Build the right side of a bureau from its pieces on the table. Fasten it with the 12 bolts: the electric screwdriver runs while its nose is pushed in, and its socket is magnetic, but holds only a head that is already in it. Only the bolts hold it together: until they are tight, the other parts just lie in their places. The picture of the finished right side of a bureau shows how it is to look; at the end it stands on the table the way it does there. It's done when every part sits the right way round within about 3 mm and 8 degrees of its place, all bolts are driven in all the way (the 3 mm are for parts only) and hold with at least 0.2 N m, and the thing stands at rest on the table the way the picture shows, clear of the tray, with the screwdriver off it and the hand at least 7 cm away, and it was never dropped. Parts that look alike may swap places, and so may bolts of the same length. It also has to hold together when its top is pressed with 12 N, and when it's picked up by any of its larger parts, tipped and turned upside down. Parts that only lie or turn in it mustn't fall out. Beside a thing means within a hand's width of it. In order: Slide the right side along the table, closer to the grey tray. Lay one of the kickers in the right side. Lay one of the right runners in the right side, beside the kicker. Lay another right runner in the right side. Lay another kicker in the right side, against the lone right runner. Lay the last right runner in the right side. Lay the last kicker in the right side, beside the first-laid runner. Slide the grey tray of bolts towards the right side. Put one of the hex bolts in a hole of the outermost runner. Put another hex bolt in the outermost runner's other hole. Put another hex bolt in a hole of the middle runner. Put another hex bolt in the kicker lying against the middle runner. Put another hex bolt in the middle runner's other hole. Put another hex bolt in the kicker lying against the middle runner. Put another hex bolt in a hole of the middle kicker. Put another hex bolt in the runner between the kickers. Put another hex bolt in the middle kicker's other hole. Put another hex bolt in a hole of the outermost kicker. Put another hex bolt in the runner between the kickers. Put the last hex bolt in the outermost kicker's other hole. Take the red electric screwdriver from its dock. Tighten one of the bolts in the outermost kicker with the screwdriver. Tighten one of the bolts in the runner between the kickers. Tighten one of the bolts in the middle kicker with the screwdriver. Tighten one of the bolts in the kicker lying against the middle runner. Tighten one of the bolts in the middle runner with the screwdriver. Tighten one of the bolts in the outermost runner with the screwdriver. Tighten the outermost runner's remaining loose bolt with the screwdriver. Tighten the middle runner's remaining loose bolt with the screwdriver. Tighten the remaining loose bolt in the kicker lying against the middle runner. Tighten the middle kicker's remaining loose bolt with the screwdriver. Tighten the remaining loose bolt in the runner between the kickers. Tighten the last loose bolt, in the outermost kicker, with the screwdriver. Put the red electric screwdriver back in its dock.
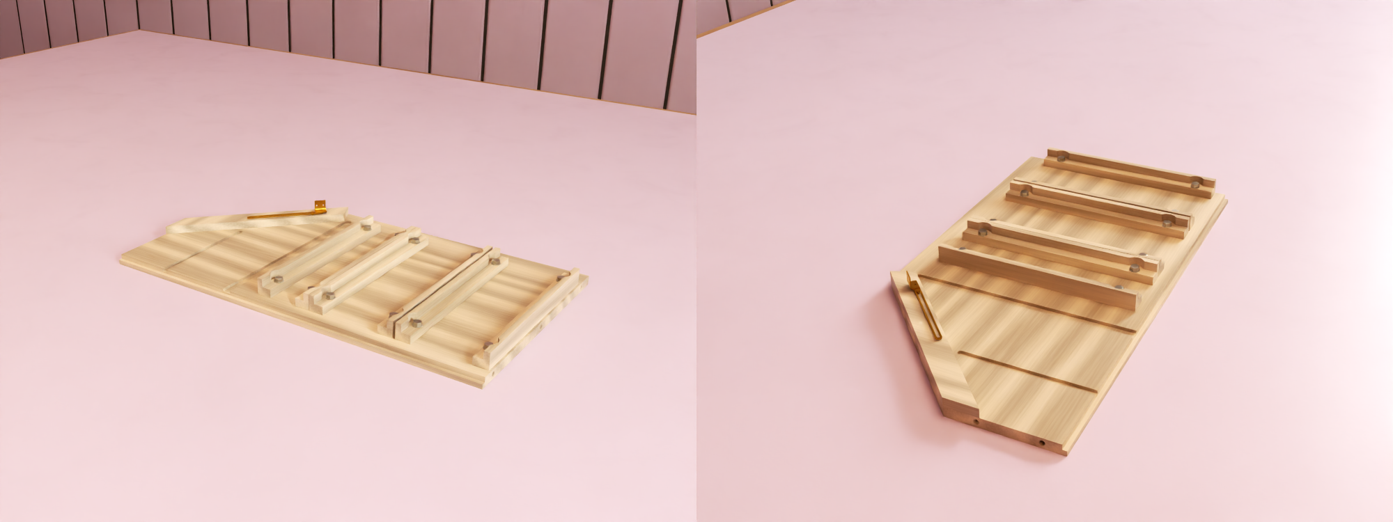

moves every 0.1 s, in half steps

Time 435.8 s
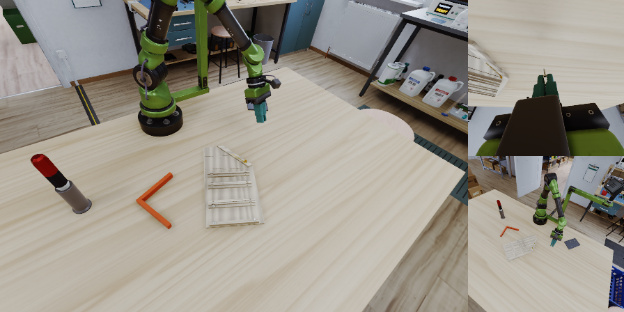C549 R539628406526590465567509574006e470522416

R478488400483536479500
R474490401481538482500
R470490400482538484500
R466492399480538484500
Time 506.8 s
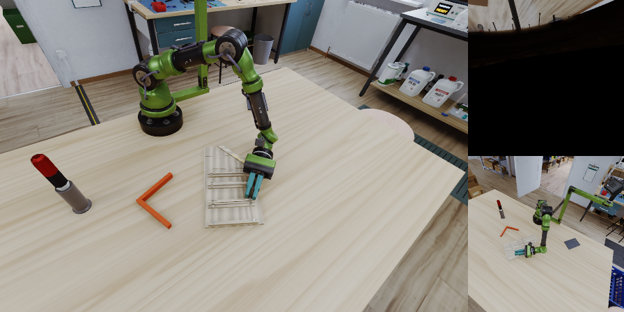C549 R524639332470522407595500469012e506559399

hold
R500496500500500500505
R498490500
R496484501500500500510
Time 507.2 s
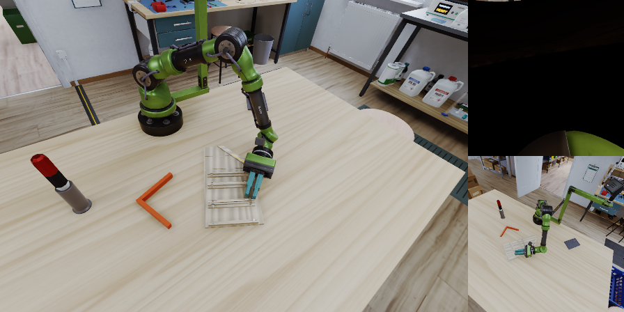C549 R524638332470522407595500469012e505558399

R496484501e491486496
R498488500
R498494500
hold
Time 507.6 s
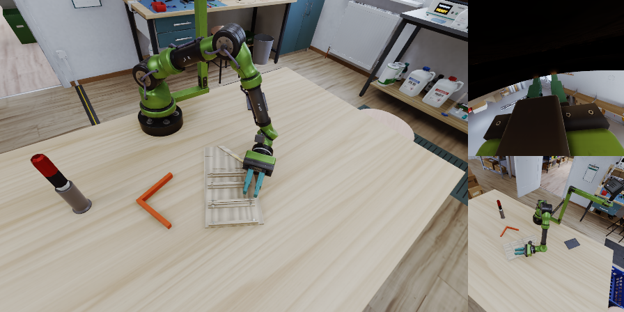C549 R524636332470522407595500469022e504556399

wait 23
R501496506504500499500
R506488515510500498500
R512480534521500493500
R520476559536500487500
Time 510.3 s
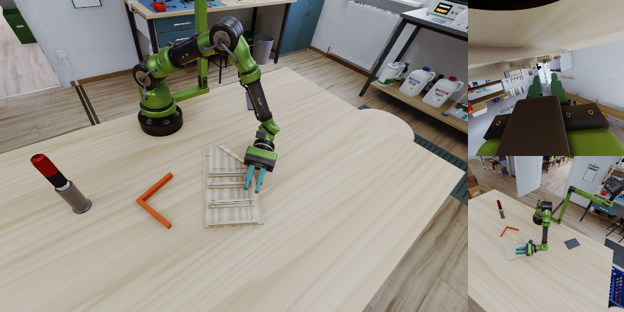C549 R525633336471531409595500469022e501551399

R527474578548502485500
R530476592552506484500
R532482599553510481500
R530490602553514479500
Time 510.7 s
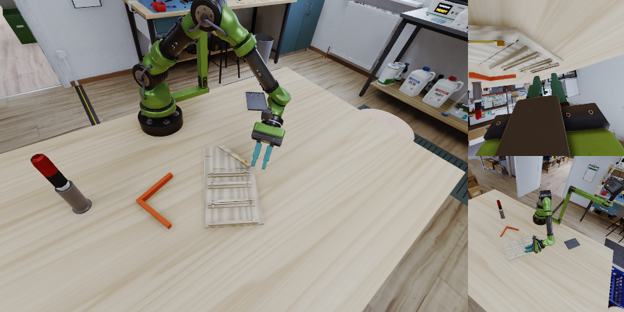C549 R531628355474564428594500466022e490538400

R529494604550520478500
R526496609550526476500
R522500610547530474500e475488483
R520502610545532473500
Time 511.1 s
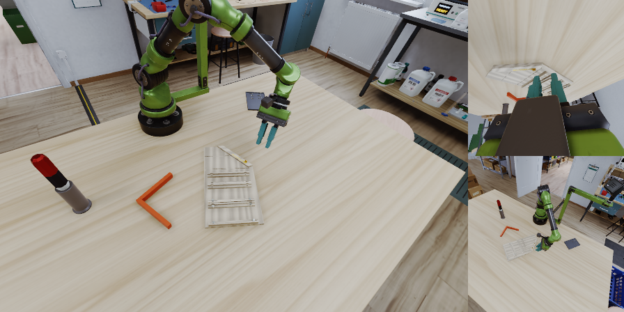C549 R537627378479589460586498450022e484534398

R518502609541532474500
R514504610537530473500
R509504609531530474500
R507504605526532479500
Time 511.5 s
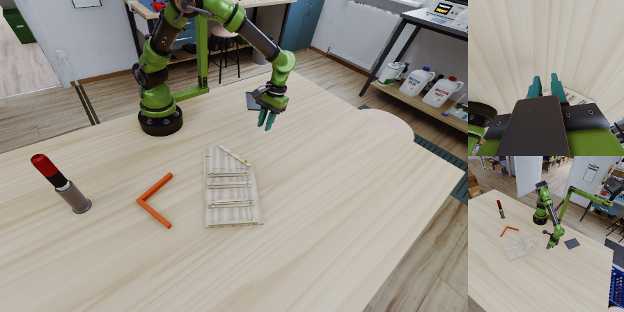C549 R540627401492599489573498431022e478531398

R504506604521530483500
R502508602512528489500
R499508601507528494500
R497508599504528499500
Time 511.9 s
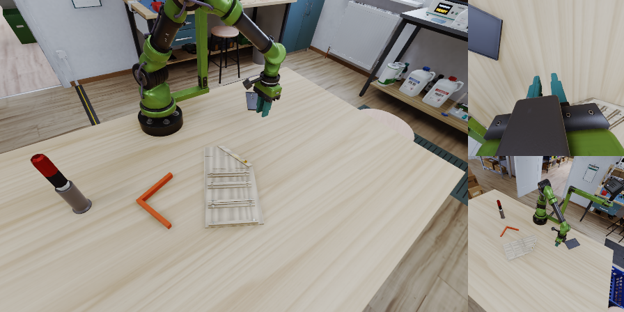C549 R540629423500600500556500417022e479529403

R495508598502528500500
R493510598500530500500
R489512599500530500500
R488514597500528500500
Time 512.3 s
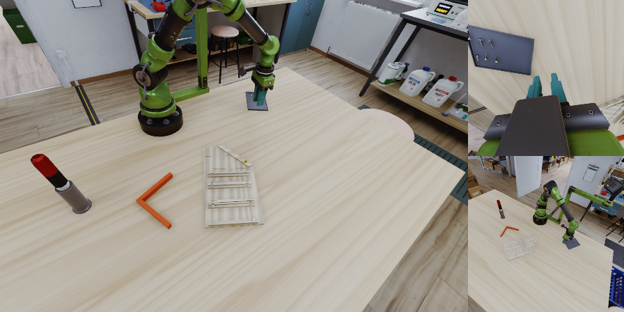C549 R539631445500600500537500407022e483530412

R488518595500530500500
R485522594502530500500
R484526590502530500500
R484528586500528500500e530524538
